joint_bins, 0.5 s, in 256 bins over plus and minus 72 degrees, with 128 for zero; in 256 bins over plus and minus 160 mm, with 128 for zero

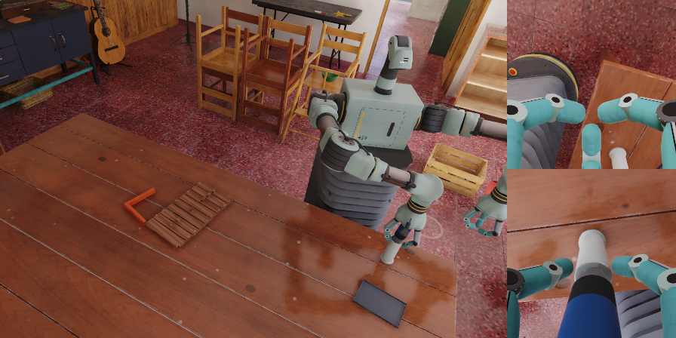R joints 98 2 -102 90 -111 94 27, 461 67 121, 1 -1 -100, -87 -50 0, 44, tips 0 -28 146, 27 15 146, -27 15 146. L joints 109 64 -107 118 -116 104 44, 417 330 161, 0 0 -100, 92 39 0, 14, tips 0 15 133, 13 -8 133, -13 -8 133. Torso joints 301. Base. Camera 1233 -444 997, -77 -1 -64, -7 99 8

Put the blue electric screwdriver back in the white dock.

128 128 128 128 128 128 128 105 128 122 128 132 130 128 124 130 128 128 128 128 128 128 128 128 26 128 128 128 128 128 128 128 128 128 128 128 128 128
